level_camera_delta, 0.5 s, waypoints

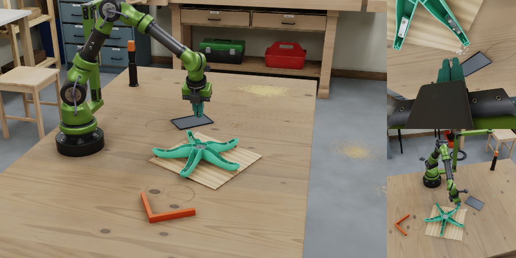R 14 682 1543, 6 95 31, -98 -1 21, 6. Camera 809, 0 44 90, 100 1 0

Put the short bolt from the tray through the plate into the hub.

R500510410463512510494
